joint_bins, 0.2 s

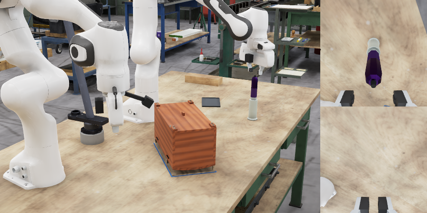R joints -3 -25 -11 149 -6 56 -47, 440 -460 300, 0 0 -100, 61 -79 0, 11. L joints -15 0 -10 134 0 46 -147, 516 574 238, 0 0 -100, 85 -52 0, 50. Camera 1131 -1455 757, -46 83 -32, 88 48 -1

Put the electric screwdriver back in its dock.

128 128 128 128 128 128 128 35 128 124 128 126 127 134 129 158
